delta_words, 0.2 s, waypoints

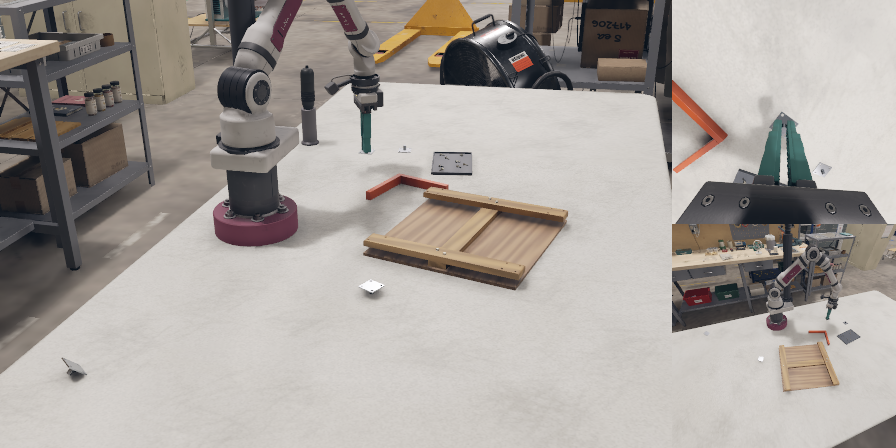R 51 603 1778, 0 100 1, -20 -1 98, 7. Camera 1419, -1 41 91, 100 4 0

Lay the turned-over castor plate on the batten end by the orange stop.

R right 23 up 24 near 30 cw 2 close 7
